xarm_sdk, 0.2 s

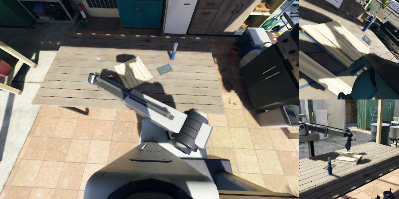R 479 517 50, 0 1 -100, 54 -84 0, 52, tips 15 14 122, 24 81 123, 7 81 123, -9 31 78, -18 32 71. Base. Camera 9 175 884, 36 1 -93, 3 -100 0
arm.set_servo_cartesian([479.2, 516.6, 50.2, -179.8, -0.2, 32.4])
arm.set_gripper_position(474)
arm.move_thumb(15.2, 14.2, 122.0)
arm.move_index(23.7, 81.0, 123.3)
arm.move_middle(6.5, 81.3, 122.8)
arm.move_ring(-8.5, 31.4, 77.9)
arm.move_little(-18.4, 32.3, 70.6)
base.move(0.0, 0.0, 0.0)

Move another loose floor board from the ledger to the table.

arm.set_servo_cartesian([492.7, 505.9, 58.9, -179.7, -0.2, 32.4])
arm.set_gripper_position(533)
arm.move_thumb(15.2, 10.9, 122.0)
arm.move_index(23.7, 84.3, 123.3)
arm.move_middle(6.5, 84.6, 122.8)
arm.move_ring(-8.5, 31.3, 77.9)
arm.move_little(-18.3, 32.4, 70.7)
base.move(0.0, 0.1, 0.0)
